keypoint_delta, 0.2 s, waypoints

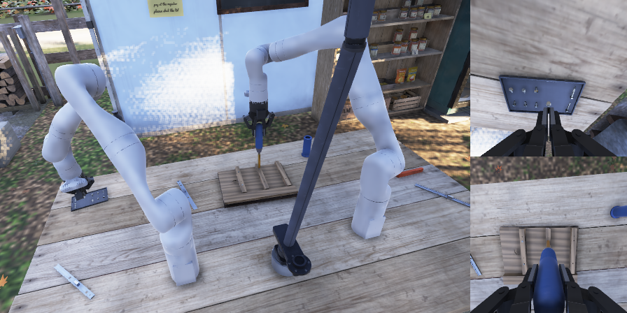R 72 601 1076, 1 100 0, 99 -1 16, 32. L -683 771 922, -18 93 33, -88 0 -48, 2. Camera 1596, -3 56 83, 100 5 0

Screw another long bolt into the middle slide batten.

R500503500510500501490500499 L500500500504500502496500498
